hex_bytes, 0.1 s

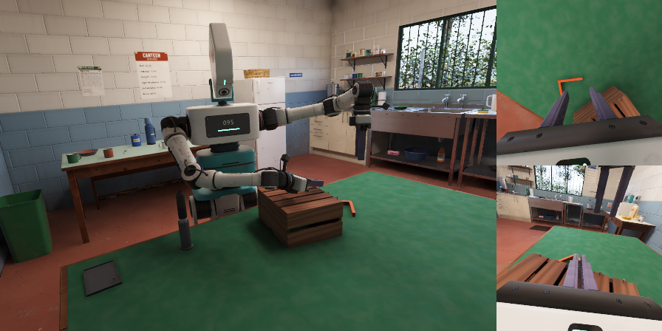R 267 387 1083, 81 28 52, 54 0 -84, 6. L 439 287 1113, 0 100 0, -20 0 -98, 53. Base. Camera 555, -1 26 96, 100 5 0

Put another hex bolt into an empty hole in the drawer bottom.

7F4800804800800800FFF80080080080080080096B800800800
